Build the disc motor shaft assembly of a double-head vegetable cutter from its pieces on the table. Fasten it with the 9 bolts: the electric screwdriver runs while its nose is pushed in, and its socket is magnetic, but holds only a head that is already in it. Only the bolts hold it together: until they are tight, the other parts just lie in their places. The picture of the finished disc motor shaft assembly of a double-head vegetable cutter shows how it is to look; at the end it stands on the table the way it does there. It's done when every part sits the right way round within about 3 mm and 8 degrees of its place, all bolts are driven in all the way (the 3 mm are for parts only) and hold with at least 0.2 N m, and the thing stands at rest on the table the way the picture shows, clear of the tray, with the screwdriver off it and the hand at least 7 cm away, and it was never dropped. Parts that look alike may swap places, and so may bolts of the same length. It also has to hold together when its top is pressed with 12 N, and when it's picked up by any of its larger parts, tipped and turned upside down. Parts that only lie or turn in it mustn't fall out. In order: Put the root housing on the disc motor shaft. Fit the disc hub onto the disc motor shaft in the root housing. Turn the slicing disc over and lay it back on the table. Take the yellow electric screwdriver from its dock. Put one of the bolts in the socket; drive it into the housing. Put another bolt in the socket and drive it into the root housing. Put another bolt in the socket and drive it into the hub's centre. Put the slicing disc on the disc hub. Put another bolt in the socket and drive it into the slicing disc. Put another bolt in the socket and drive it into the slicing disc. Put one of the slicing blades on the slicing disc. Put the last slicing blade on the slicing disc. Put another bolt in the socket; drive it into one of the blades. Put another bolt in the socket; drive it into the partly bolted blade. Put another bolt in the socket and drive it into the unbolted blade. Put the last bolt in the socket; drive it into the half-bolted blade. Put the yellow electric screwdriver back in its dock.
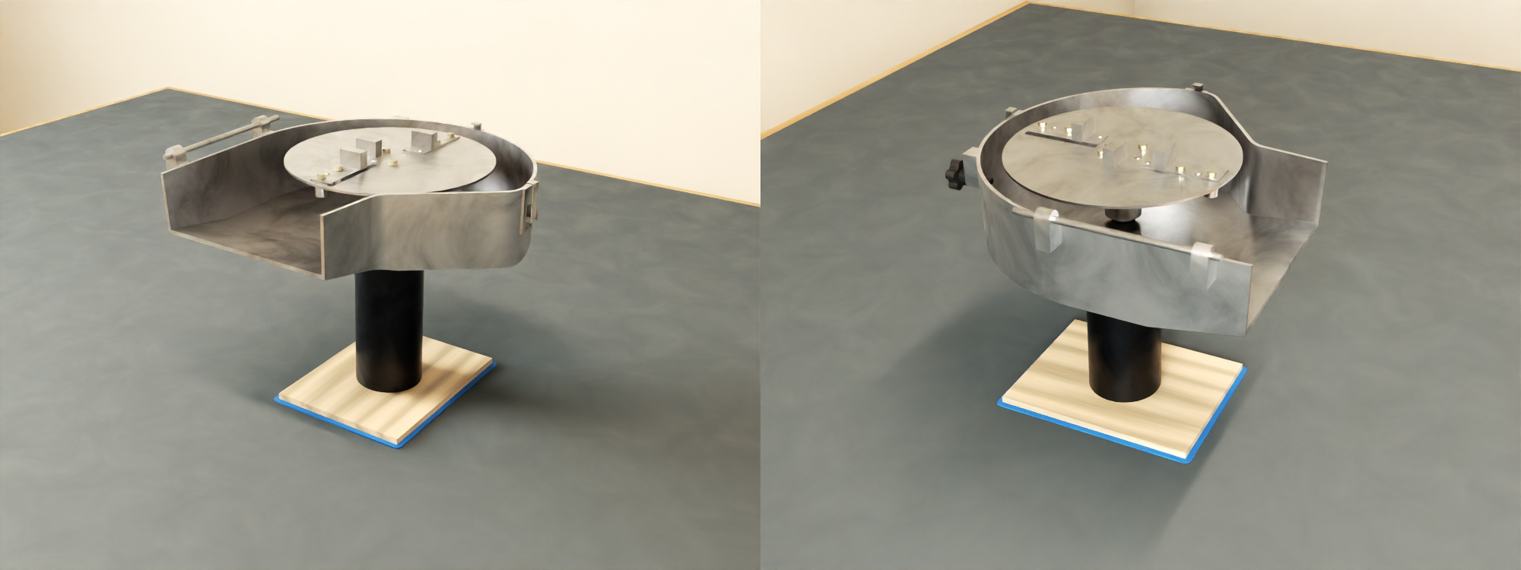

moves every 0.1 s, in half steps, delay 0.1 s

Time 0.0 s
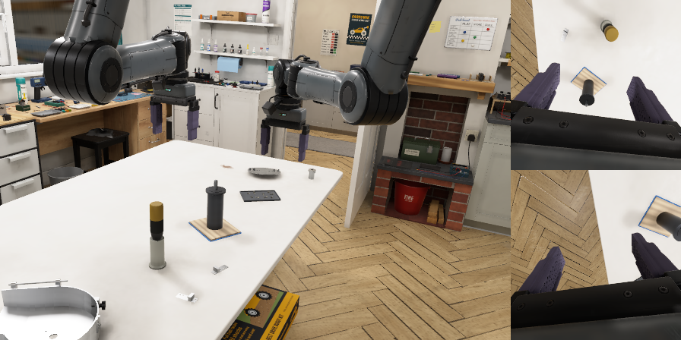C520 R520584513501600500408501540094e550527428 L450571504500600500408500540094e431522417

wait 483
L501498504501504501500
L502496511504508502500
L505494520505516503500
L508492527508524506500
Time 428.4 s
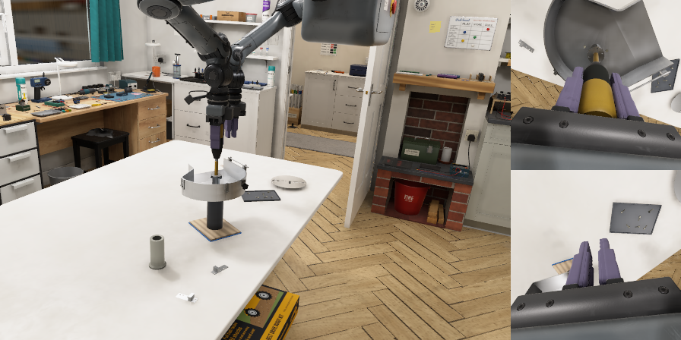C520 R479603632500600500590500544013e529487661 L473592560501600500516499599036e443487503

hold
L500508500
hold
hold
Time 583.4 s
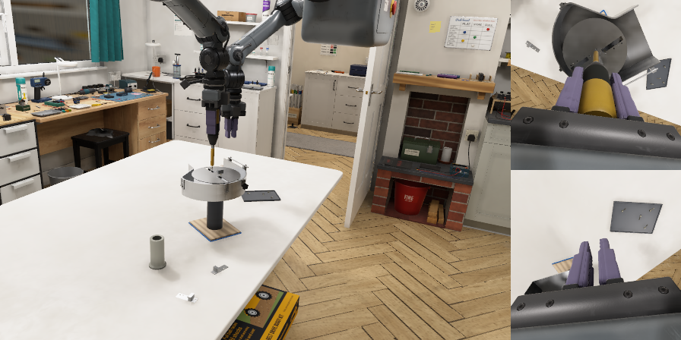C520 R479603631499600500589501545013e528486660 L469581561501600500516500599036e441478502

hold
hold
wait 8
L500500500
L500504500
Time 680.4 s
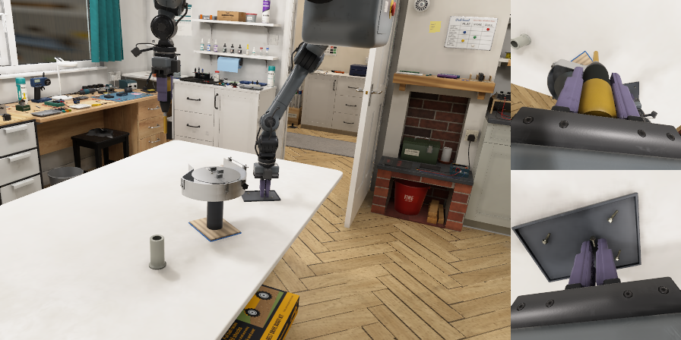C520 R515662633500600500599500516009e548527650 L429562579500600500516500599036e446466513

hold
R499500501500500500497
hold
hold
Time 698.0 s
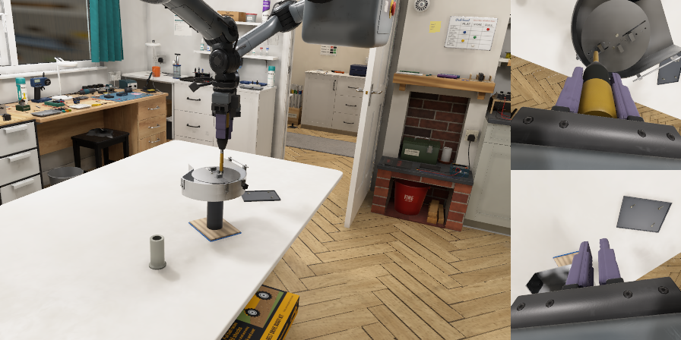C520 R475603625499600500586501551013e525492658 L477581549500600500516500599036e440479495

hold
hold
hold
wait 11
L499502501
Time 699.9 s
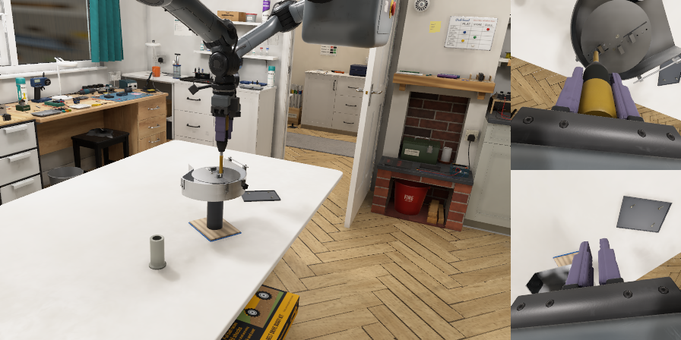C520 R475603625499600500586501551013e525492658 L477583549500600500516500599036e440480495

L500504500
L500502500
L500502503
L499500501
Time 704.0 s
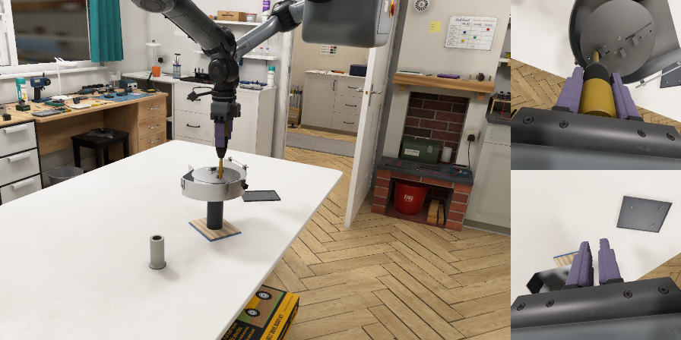C520 R474603625499600500586501551013e525492658 L477588549501600500516500599036e441484495

hold
L500508500
hold
hold
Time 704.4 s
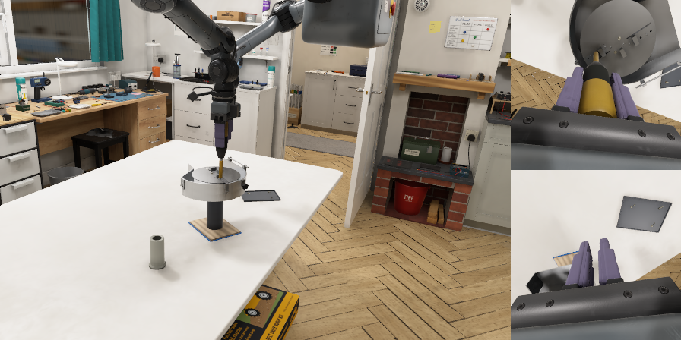C520 R474603625499600500586501551013e525492658 L477588549501600500516500599036e441484495

hold
hold
hold
L500508500
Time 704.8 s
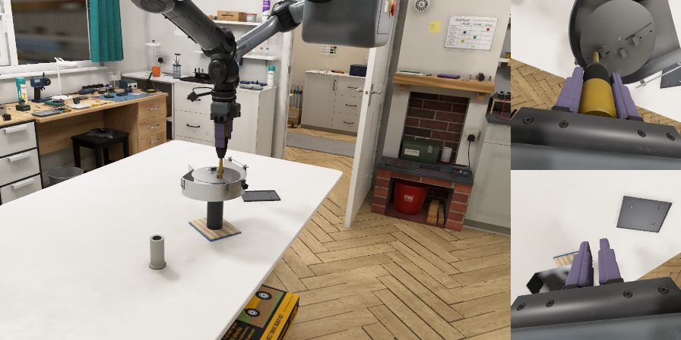C520 R474603625499600500586501551013e525492658 L477588549501600500516500599036e441484495

hold
hold
hold
hold
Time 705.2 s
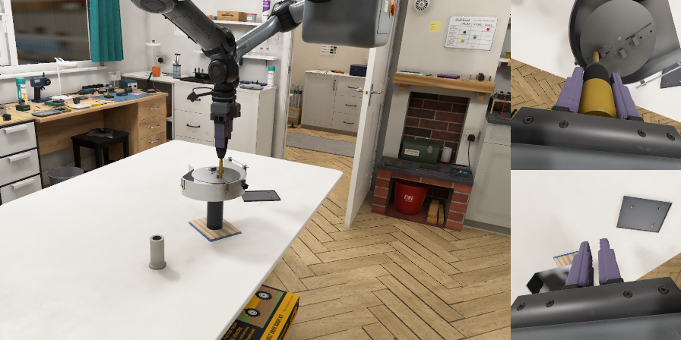C520 R474603625499600500586501551013e525492658 L477588549501600500516500599036e441484495

hold
L500508500
hold
hold
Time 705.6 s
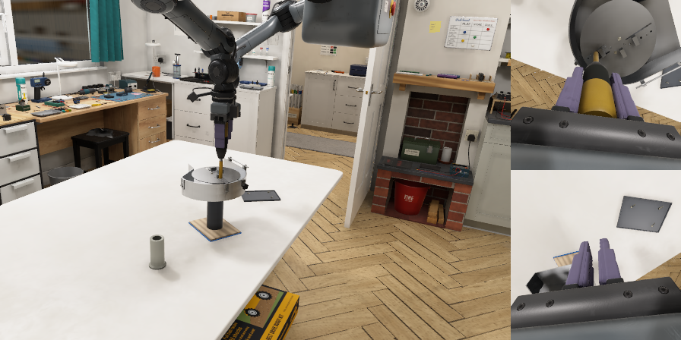C520 R474603625499600500586501551013e525492658 L477588549501600500516500599036e441484495

hold
L500508500
hold
hold
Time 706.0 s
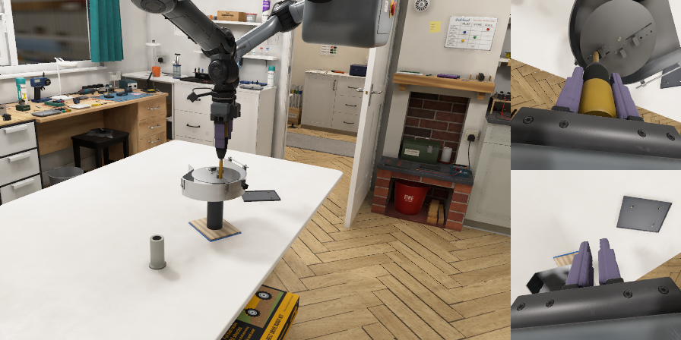C520 R474603625499600500586501551013e525492658 L477588549501600500516500599036e441484495

hold
hold
L500508500
hold
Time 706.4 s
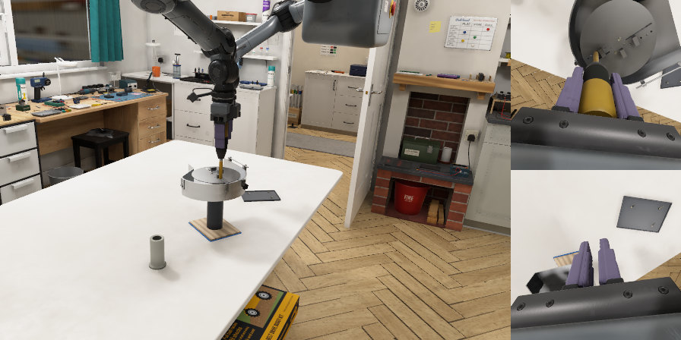C520 R474603625499600500586501551013e525492658 L477589549501600500516500599036e441484495

hold
hold
L500508500
hold
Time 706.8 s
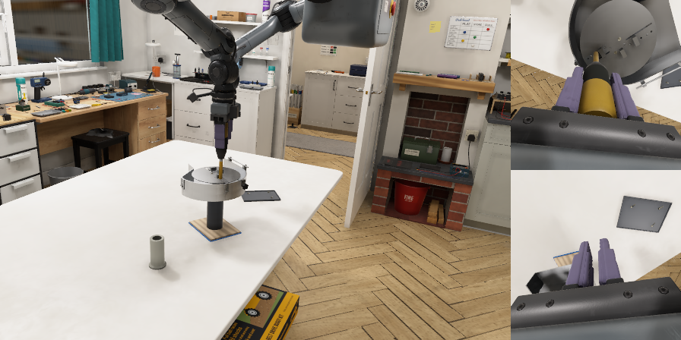C520 R474603625499600500586501551013e525492658 L477589549501600500516500599036e441484495

hold
hold
hold
hold
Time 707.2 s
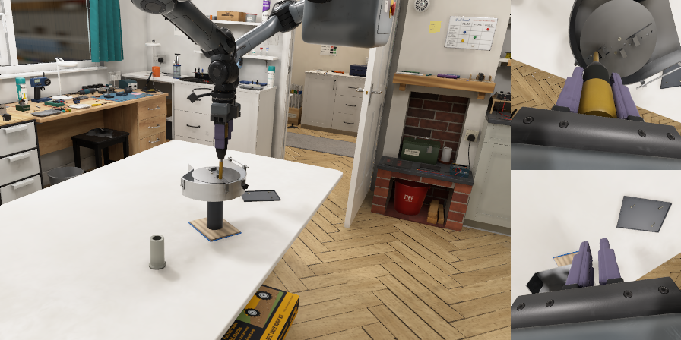C520 R474603625499600500586501551013e525492658 L477589549501600500516500599036e441484495

hold
hold
hold
hold
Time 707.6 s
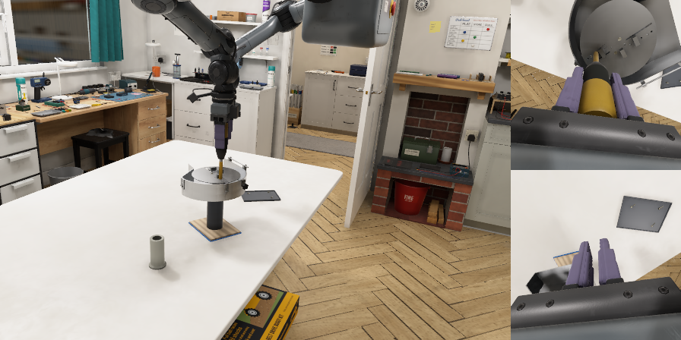C520 R474603625499600500586501551013e525492658 L477589549501600500516500599036e441484495

hold
hold
R500500500
hold
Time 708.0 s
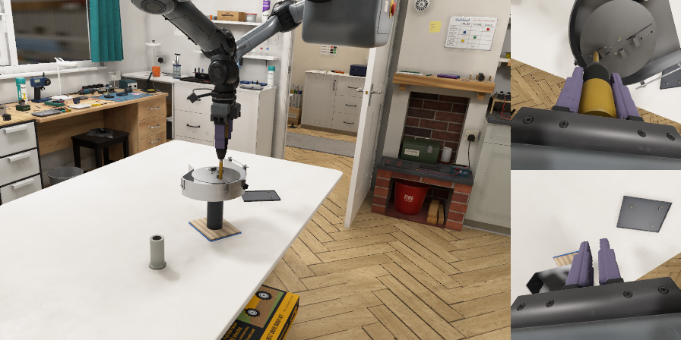C520 R474603625499600500586501551013e525492658 L477589549501600500516500599036e441484495

hold
hold
hold
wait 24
R504504502500494500500 L500502500
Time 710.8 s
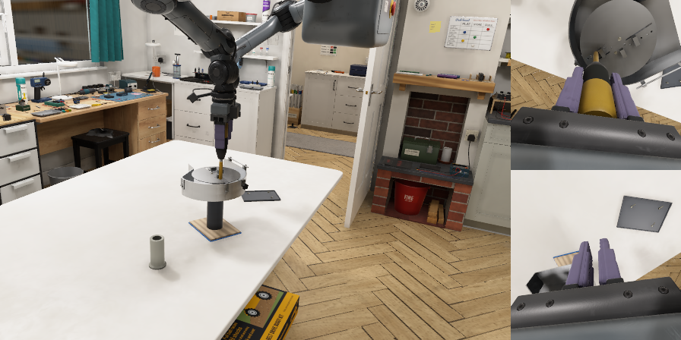C520 R474603625499600500586501551013e525492658 L477589549501600500516500599036e441484495

R510510502500486500496 L500496500
R522520504500474500500 L500484500
R532530506500458500500 L499468499e495474497
R542538508500444500506e512504508 L493454504
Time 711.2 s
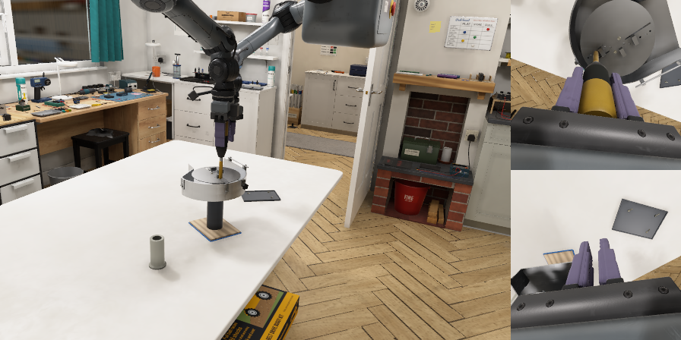C520 R478607625500600500577501564009e526493659 L477586549500600500516500599036e441484495

R549544507500434500500 L485448508
R553550511500428500500 L473452518
R558554510500426500500 L460460525
R556552512500426500500e528522507 L446464535
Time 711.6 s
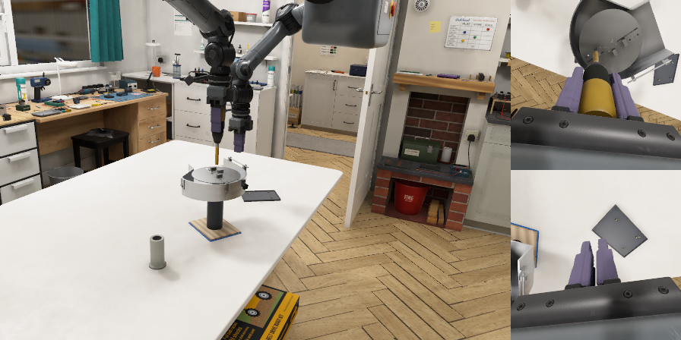C520 R489617627500600500535500594009e529494660 L473576552500600500516500599036e440475494

R555552510499426501500e541534509 L433472542
R555552510499426501500e539534508 L428476546
R555552510501426501500e537532505 L427476547
R555550510501426501500e537532502 L425476545
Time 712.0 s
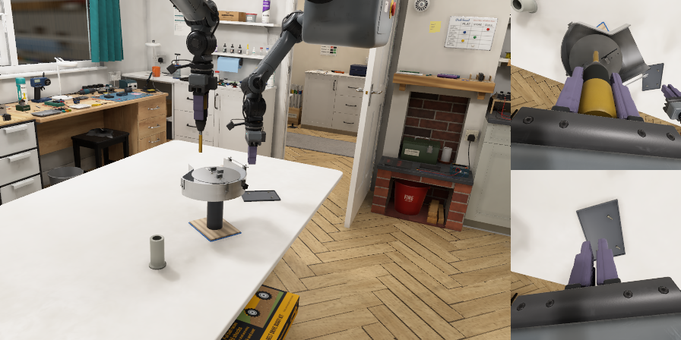C520 R501629629500600500478501598009e536501662 L458570561501600500516500599036e440470496

R556552509500424500500e535532501 L425478545
R555552510500426500500e534532499 L428478546
R553552511500426500500e531530499 L428476546
R549552510500432500500e524530494 L434478540
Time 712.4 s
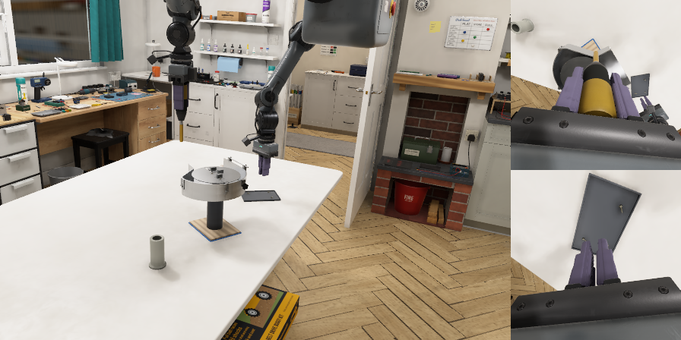C520 R514640630500600500429500570009e544508662 L441565571501600500516500599036e442467503

R542552508499442501500e519530488 L446482535
R531546505499458501500 L460486525
R520540504500472500500 L473490518
R507530502500484500500 L485494511
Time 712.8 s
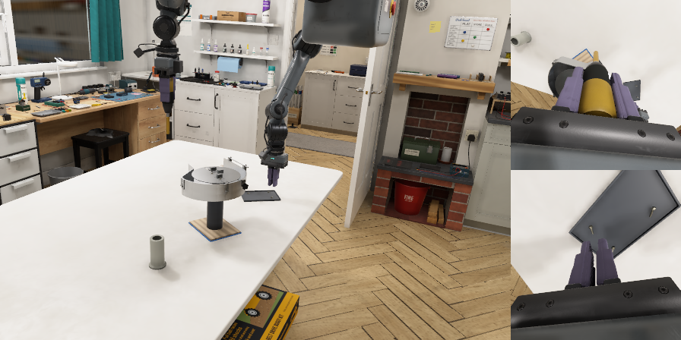C520 R523651632501600500407501537009e548514660 L430562578500600500516500599036e445465511

R504520502
R501510499
R499504499 L499498499
hold
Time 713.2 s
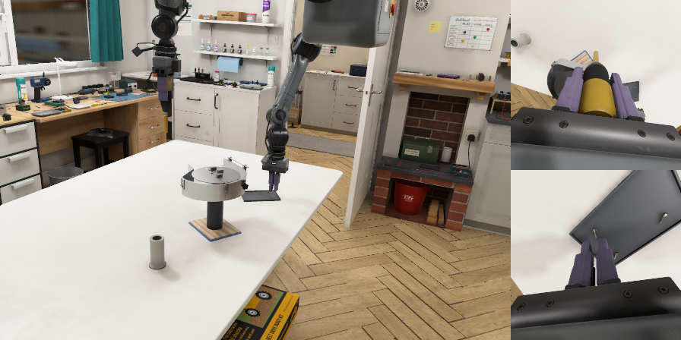C520 R523655631501600500405501533009e546517657 L429562579500600500516500599036e446465513

hold
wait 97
R500504500
R500512500
R500520497
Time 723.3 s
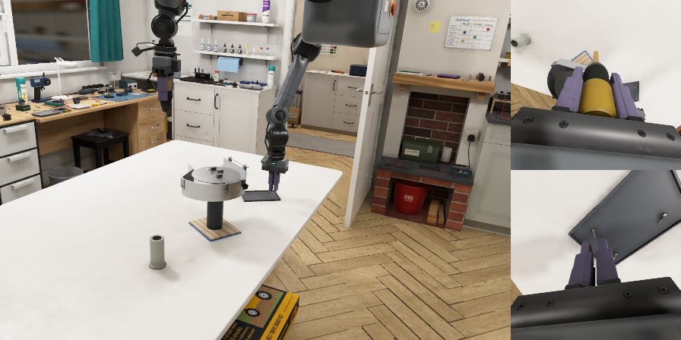C520 R523656632501600500406501533009e546518657 L429562579500600500516500599036e446465513

R500524497
R499522499
R500516500
R499512499
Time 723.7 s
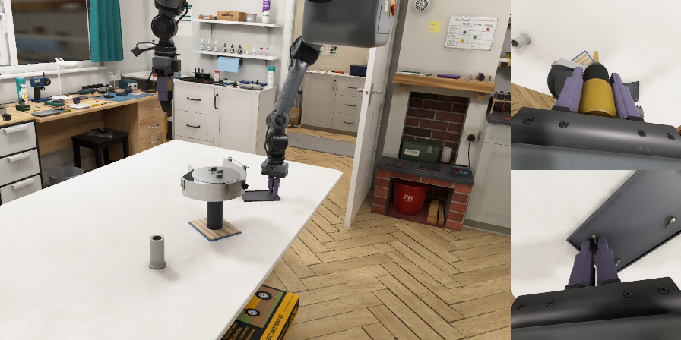C520 R523661631501600500406501533009e545521654 L429562579500600500516500599036e446465513

R497508500
R499506501
hold
hold
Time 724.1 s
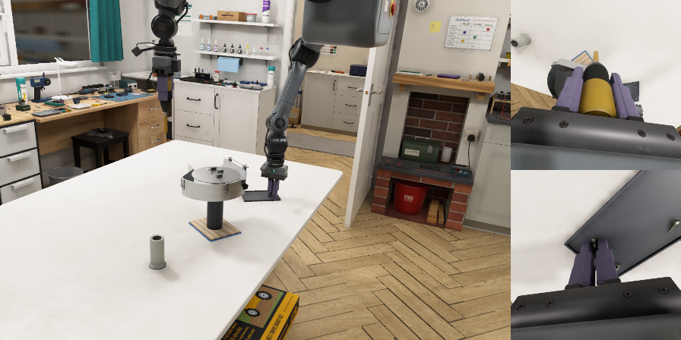C520 R523663631501600500406501533009e545523652 L429562579500600500516500599036e446465513

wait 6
R501500501
R501498501
hold
hold
hold
hold
R500500500500500500497
hold
hold
hold
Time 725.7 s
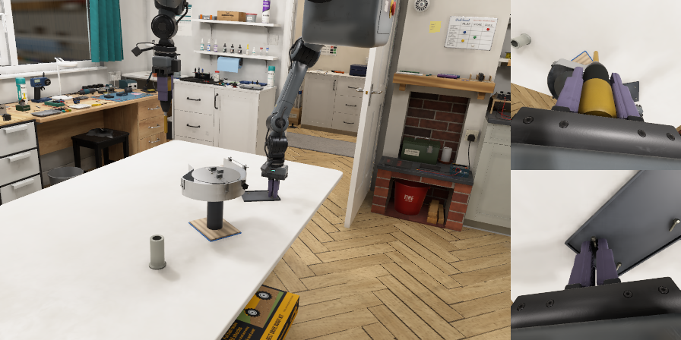C520 R523662631501600500406501533009e545522653 L429562579500600500516500599036e446465513

hold
R499500499500500500497
hold
R499504501
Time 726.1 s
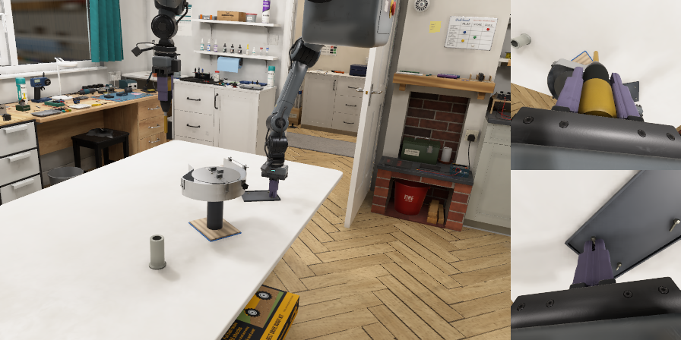C520 R523662631501600500406501533002e545523653 L429562579500600500516500599036e446465513

R499506501
R499508501
R499508501501502501508
hold
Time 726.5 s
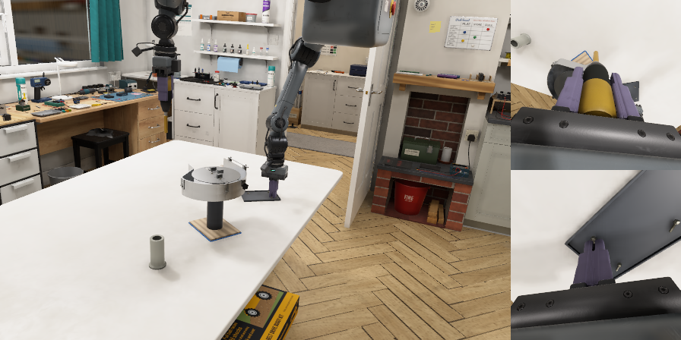C520 R523662631501600499406501533002e545523652 L429562579500600500516500599036e446465513

R500508500503500500500
hold
hold
R500506500500500500508
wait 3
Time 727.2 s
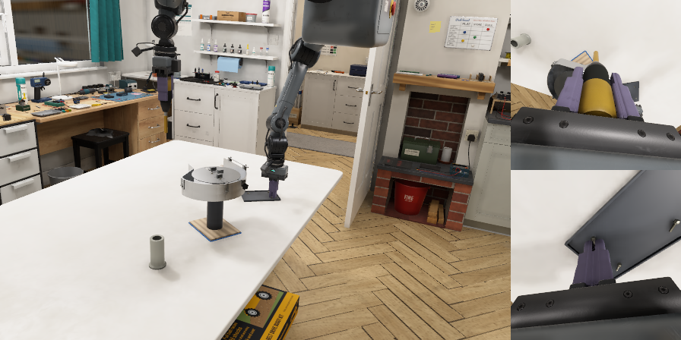C520 R523663631500600500406500533002e545523652 L429562579500600500516500599036e446465513

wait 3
R500504500500500500492
R500496500
R497486500
R492468497497502503500
R482450492494502505500
R468438485487504509500
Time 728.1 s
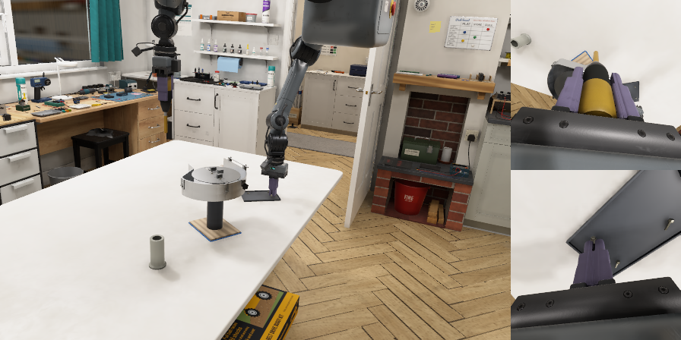C520 R523659631500600499406500534002e546520655 L429562579500600500516500599036e446465513

R455434476481506515500
R445430471475506517500
R438430467473506518500
R434428465472508520500
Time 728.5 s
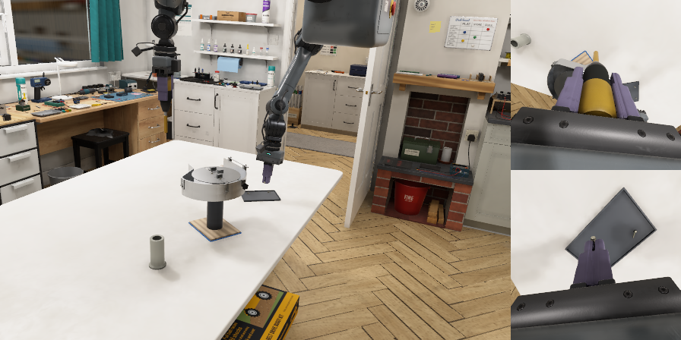C520 R513644626489598486407495538002e550510663 L429562579500600500516500599036e446465513

R434428465471508521500
R434428468469508520500
R434430465469506520500
R434430465471506518500
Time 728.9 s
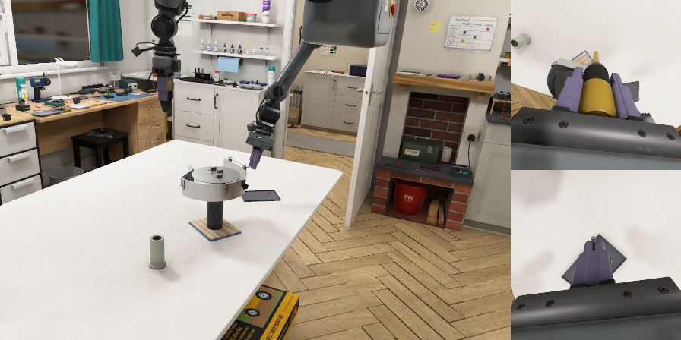C520 R499627618474590466411491545002e555504667 L429562579500600500516500599036e446465513

R435428464471506518500
R433428464469506520500
R430434464468506518500
R427448463468506518500
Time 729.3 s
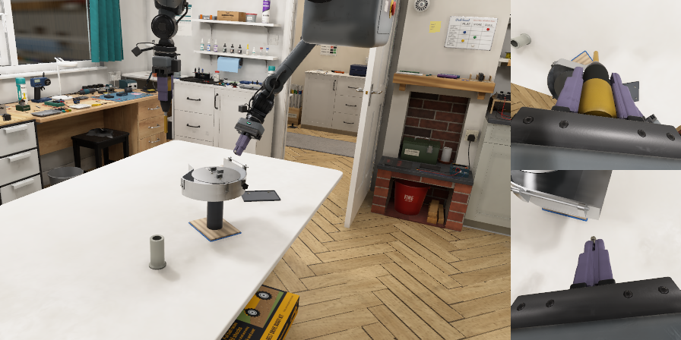C520 R484611610460575448415489551002e558502669 L429562579500600500516500599036e446465513

R420460462469506517500
R417472459469506517500
R413482457469504517500
R412488455469504517500
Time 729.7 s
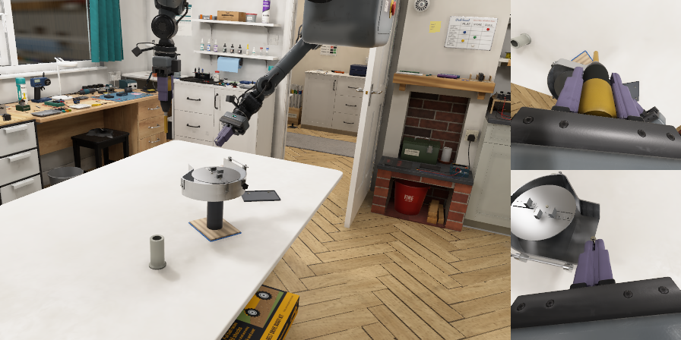C520 R466601602448555434418492557002e553507665 L429562579500600500516500599036e446465513

R409488455468504518500
R412488455468504515500
R415488456469504514500
R420490456475504514500
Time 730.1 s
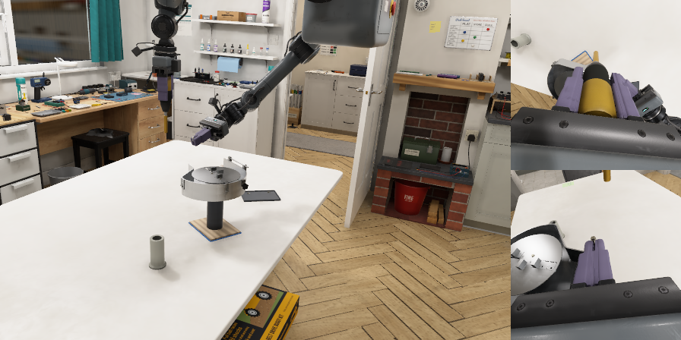C520 R447598592442531425420496560002e542521653 L429562579500600500516500599036e446465513

R429494456480502510500
R446498460487502506500
R459502467494502503500
R474504477
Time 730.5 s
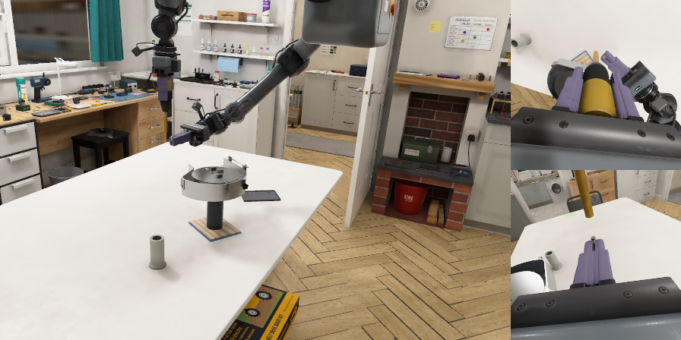C520 R431597583439513422421500562002e532530636 L429562579500600500516500599036e446465513

R485502486500500500500
R493500495
R499500499
hold
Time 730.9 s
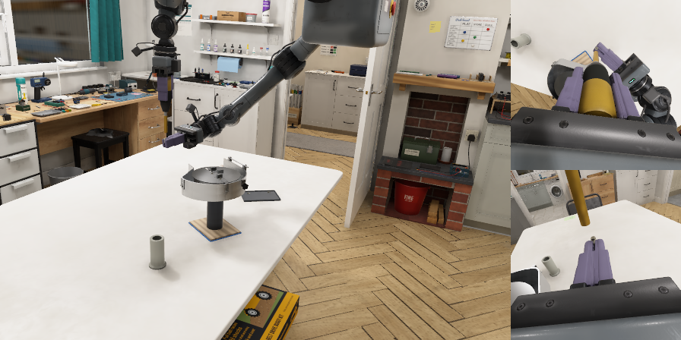C520 R427597579438512422422500562002e529532631 L429562579500600500516500599036e446465513

hold
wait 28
L499504501
L496512501
L496516501
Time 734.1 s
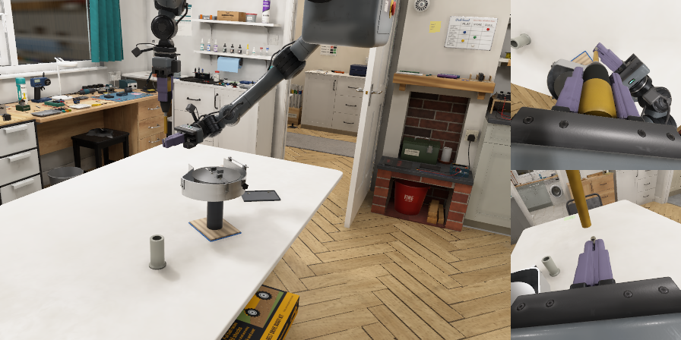C520 R427597579438512422422500562002e529532631 L429563579500600500516500599036e446466513

L494516503
L496514501
L499510501
L500506500
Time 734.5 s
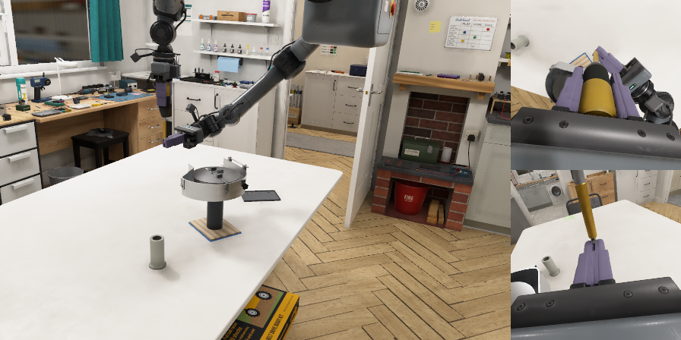C520 R427597579438512422422500562002e529532631 L428566579500600500516500599036e446468514

L500508500
L500510500
L499510499
L499510499
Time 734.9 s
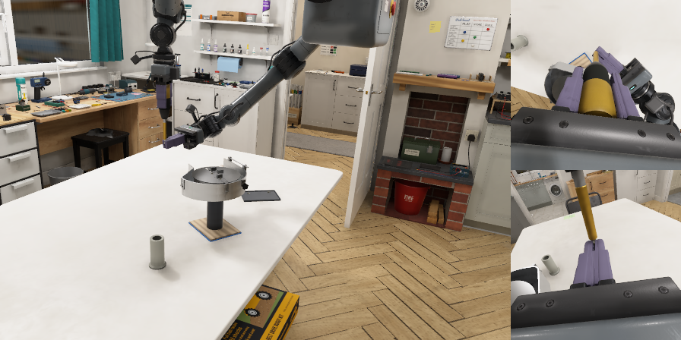C520 R427598579438513422422501562002e529532631 L428568579500600500516500599036e446469514

hold
L500506500
L500504500
L500502500
